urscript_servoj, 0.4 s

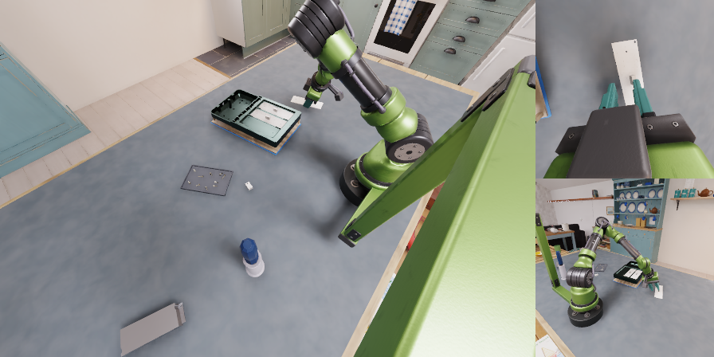R joints -28 52 -67 125 88 42 -137, 382 -212 27, 38 -28 -88, 27 -88 39, 30. Camera 27 448 533, 36 -41 -84, -75 -67 0
servoj([-0.4845, 0.8995, -1.1641, 2.1853, 1.5431, 0.7370, -2.3944])
rq_move(173)

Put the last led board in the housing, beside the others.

servoj([-0.2830, 0.9856, -1.1653, 1.7830, 0.7826, 1.1969, -1.9650])
rq_move(192)
